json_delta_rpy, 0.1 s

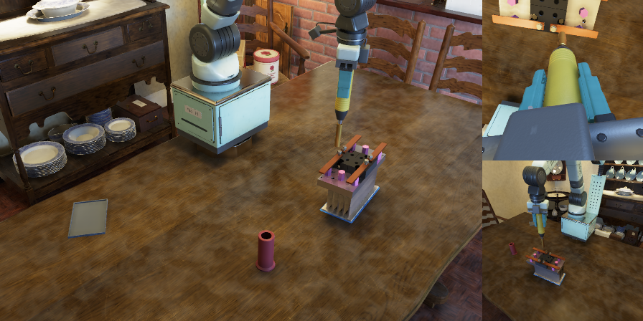R 457 -29 361, 0 0 -100, 45 -89 0, 36. Camera 1024 -1010 877, -57 61 -55, 73 68 0

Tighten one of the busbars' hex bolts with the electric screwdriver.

{"arm": {"position": {"x": 0.2, "y": 1.5, "z": -8.7}, "grip": 0.27}}
